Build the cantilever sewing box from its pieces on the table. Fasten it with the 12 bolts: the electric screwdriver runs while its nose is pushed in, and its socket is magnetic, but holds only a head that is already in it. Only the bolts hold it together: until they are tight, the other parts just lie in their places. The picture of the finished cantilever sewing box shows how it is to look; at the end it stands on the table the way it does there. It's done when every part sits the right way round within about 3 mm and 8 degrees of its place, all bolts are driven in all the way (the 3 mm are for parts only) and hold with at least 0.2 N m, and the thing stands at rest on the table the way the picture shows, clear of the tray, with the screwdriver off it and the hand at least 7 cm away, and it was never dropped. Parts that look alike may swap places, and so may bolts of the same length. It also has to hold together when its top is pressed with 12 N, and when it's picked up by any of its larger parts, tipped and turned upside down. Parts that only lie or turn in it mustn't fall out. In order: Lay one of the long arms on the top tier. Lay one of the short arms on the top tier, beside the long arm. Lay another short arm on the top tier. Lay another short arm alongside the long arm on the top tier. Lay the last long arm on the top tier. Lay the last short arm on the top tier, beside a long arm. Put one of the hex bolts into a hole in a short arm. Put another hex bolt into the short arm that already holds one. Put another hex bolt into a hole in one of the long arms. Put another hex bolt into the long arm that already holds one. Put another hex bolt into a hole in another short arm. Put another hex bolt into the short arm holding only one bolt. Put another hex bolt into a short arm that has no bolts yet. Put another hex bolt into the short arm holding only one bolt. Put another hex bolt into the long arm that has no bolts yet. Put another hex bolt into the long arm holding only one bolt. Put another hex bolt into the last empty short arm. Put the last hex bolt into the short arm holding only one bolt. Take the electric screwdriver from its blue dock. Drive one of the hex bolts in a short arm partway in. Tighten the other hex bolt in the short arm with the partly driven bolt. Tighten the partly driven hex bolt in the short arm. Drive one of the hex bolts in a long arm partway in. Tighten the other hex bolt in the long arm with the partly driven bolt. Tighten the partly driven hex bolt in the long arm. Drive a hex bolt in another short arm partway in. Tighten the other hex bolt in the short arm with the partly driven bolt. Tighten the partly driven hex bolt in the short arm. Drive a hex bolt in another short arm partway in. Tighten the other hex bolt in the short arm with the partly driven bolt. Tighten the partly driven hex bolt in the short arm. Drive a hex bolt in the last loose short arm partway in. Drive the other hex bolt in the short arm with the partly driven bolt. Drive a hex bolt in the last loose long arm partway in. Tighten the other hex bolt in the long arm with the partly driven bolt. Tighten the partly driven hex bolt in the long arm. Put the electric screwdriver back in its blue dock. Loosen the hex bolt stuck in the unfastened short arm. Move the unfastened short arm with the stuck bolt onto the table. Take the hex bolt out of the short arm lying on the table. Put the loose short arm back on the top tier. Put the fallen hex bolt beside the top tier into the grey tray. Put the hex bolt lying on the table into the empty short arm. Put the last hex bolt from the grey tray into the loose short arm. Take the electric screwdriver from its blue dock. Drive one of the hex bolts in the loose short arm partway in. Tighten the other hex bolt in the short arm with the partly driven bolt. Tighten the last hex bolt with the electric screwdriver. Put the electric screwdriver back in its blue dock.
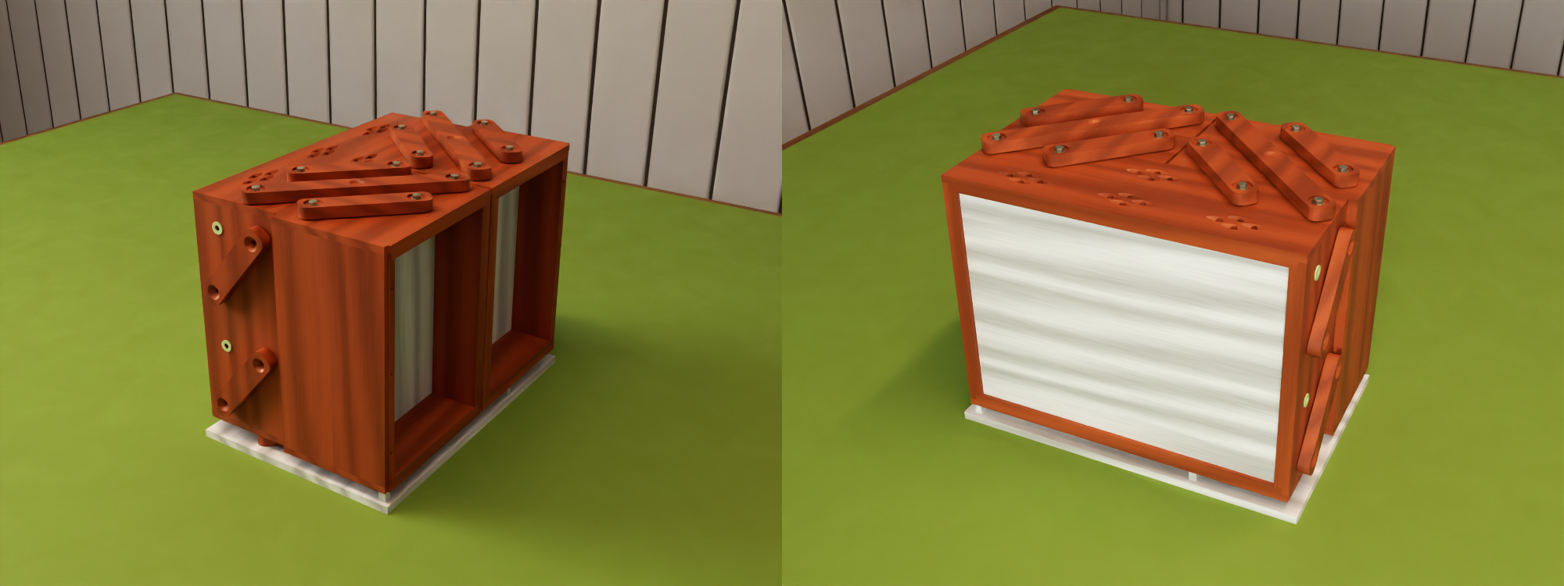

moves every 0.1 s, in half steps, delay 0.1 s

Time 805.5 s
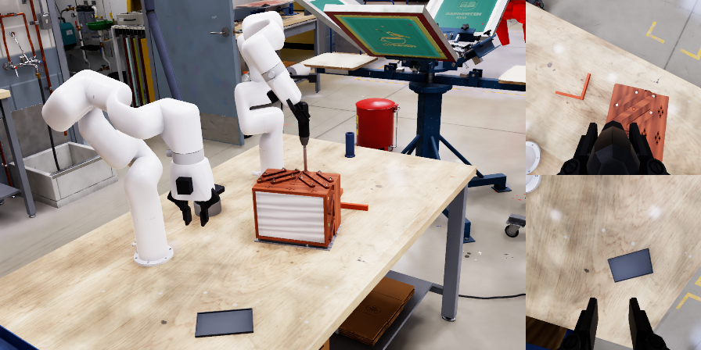C523 R447658557501600500598500478034e363594624 L521631668550586494487501401035e484588779

L500498500
L500498500
hold
hold
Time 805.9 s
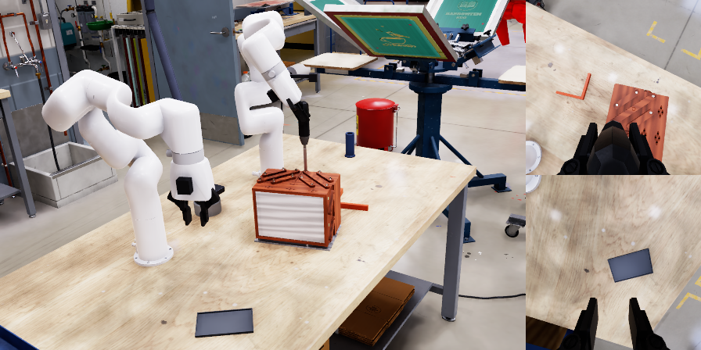C523 R447658557501600500598500478034e363594624 L521630668550586494487501401035e485588778

hold
hold
hold
hold
L500500500
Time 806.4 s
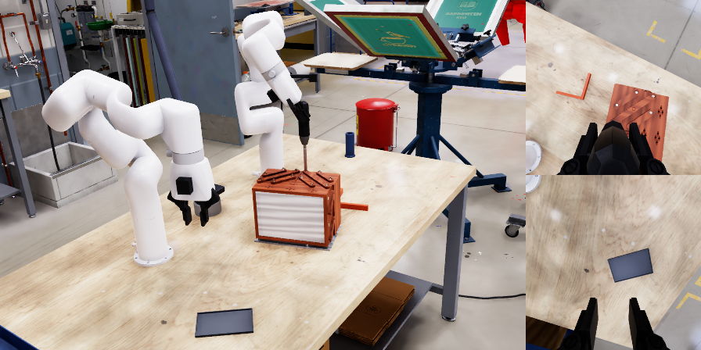C523 R447658557501600500598500478034e363594624 L521630668550586494487501401035e485588778

L500502500
L500506502
L500510502
L500514502
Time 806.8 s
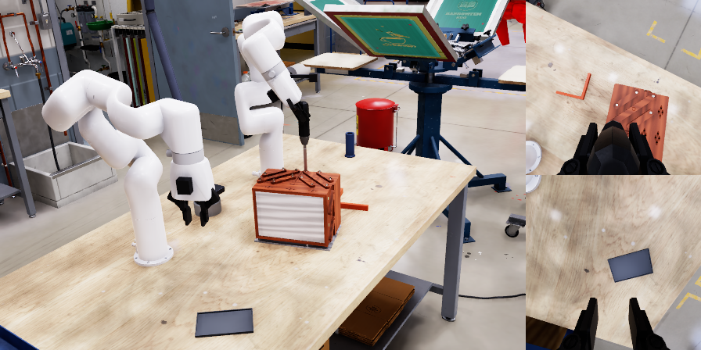C523 R447658557501600500598500478034e363594624 L521631668550586494487501401035e485588778

L500514502
L500514502
L500512502
L500512502
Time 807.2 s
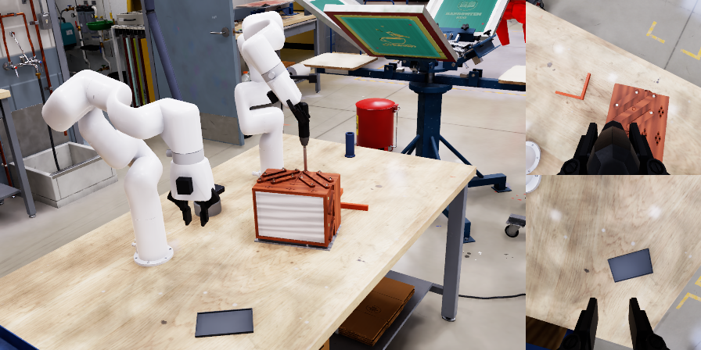C523 R447658557501600500598500478034e363594624 L521631668550586494487500401035e485588778

hold
hold
L502512502
hold
